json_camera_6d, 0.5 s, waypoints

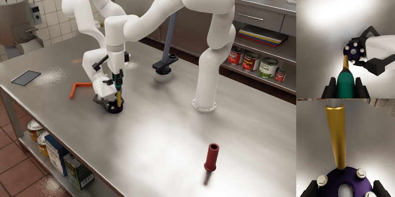R -173 30 1382, 53 81 -24, -79 36 -50, 84. L -142 -94 1255, -1 80 59, -45 -53 71, 32. Camera 861, 0 -81 -59
{"right": {"position": [-0.173, 0.030, 1.382], "rotation": [0.318, -0.455, -0.832, -0.789, 0.360, -0.498], "gripper": 0.084}, "left": {"position": [-0.142, -0.094, 1.255], "rotation": [-0.891, 0.262, -0.372, -0.455, -0.533, 0.713], "gripper": 0.032}}

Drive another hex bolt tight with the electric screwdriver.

{"right": {"position": [-0.173, 0.030, 1.381], "rotation": [0.318, -0.455, -0.832, -0.789, 0.360, -0.499], "gripper": 0.080}, "left": {"position": [-0.138, -0.087, 1.259], "rotation": [-0.891, 0.266, -0.369, -0.454, -0.528, 0.718], "gripper": 0.000}}
